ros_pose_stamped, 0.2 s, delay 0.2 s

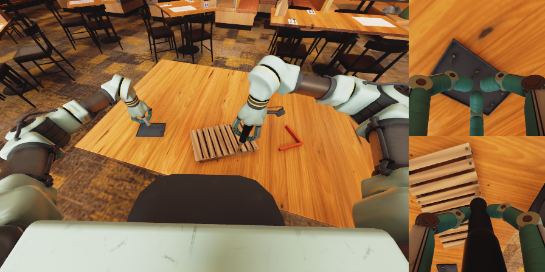R 425 -149 171, -1 1 -100, -87 50 2, 22, tips 0 -17 146, 20 11 146, -16 8 146. L 587 323 46, 12 -5 -99, 92 -37 13, 12, tips 0 14 132, 12 -7 133, -12 -7 133. Base. Camera 99 2 600, 58 1 -81, 2 -100 0
right_pose: {position: {x: 0.4251, y: -0.1493, z: 0.1707}, orientation: {x: 0.500, y: -0.866, z: -0.006, w: 0.005}}
right_gripper: {position: 0.0223}
right_thumb: {thumb_x: 0.0000, thumb_y: -0.0169, thumb_z: 0.1460}
right_index: {index_x: 0.0203, index_y: 0.0110, index_z: 0.1465}
right_middle: {middle_x: -0.0156, middle_y: 0.0077, middle_z: 0.1464}
left_pose: {position: {x: 0.5871, y: 0.3226, z: 0.0459}, orientation: {x: 0.826, y: 0.560, z: 0.038, w: 0.054}}
left_gripper: {position: 0.0117}
left_thumb: {thumb_x: 0.0000, thumb_y: 0.0136, thumb_z: 0.1324}
left_index: {index_x: 0.0122, index_y: -0.0072, index_z: 0.1327}
left_middle: {middle_x: -0.0119, middle_y: -0.0072, middle_z: 0.1326}
base: {forward: 0.0000, left: 0.0000, turn_left: 0.000}

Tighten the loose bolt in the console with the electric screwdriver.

right_pose: {position: {x: 0.4247, y: -0.1489, z: 0.1646}, orientation: {x: 0.499, y: -0.866, z: -0.007, w: 0.004}}
right_gripper: {position: 0.0076}
right_thumb: {thumb_x: 0.0010, thumb_y: 0.0011, thumb_z: 0.1359}
right_index: {index_x: -0.0077, index_y: -0.0041, index_z: 0.1280}
right_middle: {middle_x: 0.0111, middle_y: -0.0044, middle_z: 0.1295}
left_pose: {position: {x: 0.5871, y: 0.3226, z: 0.0460}, orientation: {x: 0.826, y: 0.560, z: 0.038, w: 0.053}}
left_gripper: {position: 0.0118}
left_thumb: {thumb_x: 0.0000, thumb_y: 0.0137, thumb_z: 0.1324}
left_middle: {middle_x: -0.0117, middle_y: -0.0071, middle_z: 0.1326}
base: {forward: 0.0000, left: 0.0002, turn_left: 0.000}
